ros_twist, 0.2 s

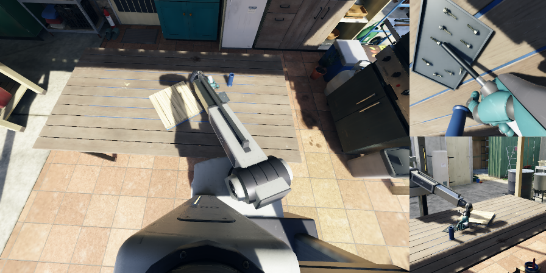R 777 82 45, 35 -93 -10, 15 16 -98, 0, tips 35 65 102, 18 32 74, 5 29 74, -8 26 69, -20 27 70. Base. Camera 10 174 884, 36 1 -93, 3 -100 0

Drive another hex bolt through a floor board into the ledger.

twist: {linear: {x: 0.001, y: 0.001, z: -0.019}, angular: {x: 0.08, y: 0.05, z: 0.08}}
gripper: {position: 0.000}
thumb: {thumb_x: 0.000, thumb_y: 0.000, thumb_z: 0.000}
index: {index_x: 0.000, index_y: 0.000, index_z: 0.000}
middle: {middle_x: 0.000, middle_y: 0.000, middle_z: 0.000}
ring: {ring_x: 0.000, ring_y: 0.000, ring_z: 0.000}
little: {little_x: 0.000, little_y: 0.000, little_z: 0.000}
cmd_vel: {linear: {x: 0.000, y: 0.000}, angular: {z: 0.00}}
